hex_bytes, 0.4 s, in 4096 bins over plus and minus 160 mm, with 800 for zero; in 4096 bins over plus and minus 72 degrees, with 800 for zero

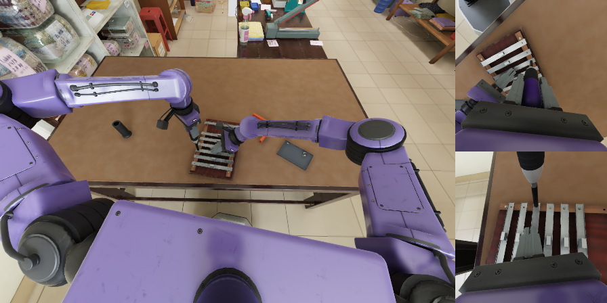R -60 611 340, -69 72 -5, -7 0 100, 1. L -138 487 355, 1 100 1, -69 0 73, 31. Base. Camera 664, 0 88 48, 100 0 0

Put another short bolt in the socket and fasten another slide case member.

7F380780C800800800F09803801815800800800C70800800800
